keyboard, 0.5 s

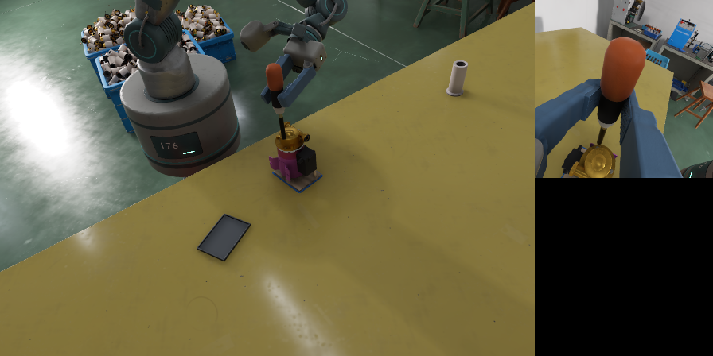R -63 515 760, -57 37 -73, -79 -1 61, 28. Base. Camera 781, -9 71 70, 99 13 0

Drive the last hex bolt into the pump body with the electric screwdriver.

> d1 f10 x28
